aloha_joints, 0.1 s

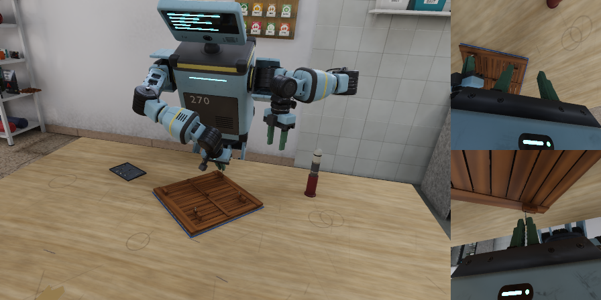R joints 104 -7 -107 74 -59 74 78, 328 123 75, -56 10 -82, -12 -99 -3, 6. L joints 136 72 -106 123 -82 90 -170, 401 339 244, 1 0 -100, 65 76 0, 50. Torso joints 431. Base. Camera 1386 384 646, -89 -21 -41, -25 97 4
[2.370, 1.249, -1.853, 2.149, -1.428, 1.567, -2.965, 0.45, 1.822, -0.120, -1.866, 1.286, -1.023, 1.292, 1.367, 0.05, 0.431, 0.000, 0.000, 0.000]

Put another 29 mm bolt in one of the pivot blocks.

[2.370, 1.249, -1.853, 2.149, -1.428, 1.567, -2.965, 0.45, 1.819, -0.118, -1.869, 1.287, -1.026, 1.289, 1.365, 0.00, 0.431, 0.000, 0.000, 0.000]
